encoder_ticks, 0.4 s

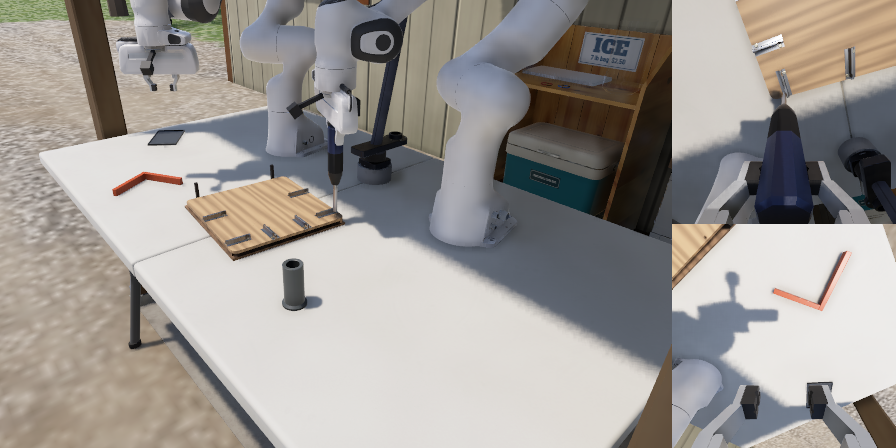R joints -140 31 138 153 -25 54 -32, 442 -370 266, 0 1 -100, 77 -64 0, 40. L joints 25 -39 30 170 26 49 9, 254 130 218, 0 0 -100, -38 -93 0, 33. Camera 945 966 587, -56 -67 -48, -77 64 0
450,2406,3623,3792,1762,2663,1680,40,2328,1599,2394,3977,2340,2603,2155,33

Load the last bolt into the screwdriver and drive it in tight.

450,2406,3623,3792,1762,2663,1680,40,2331,1601,2396,3983,2343,2595,2155,0
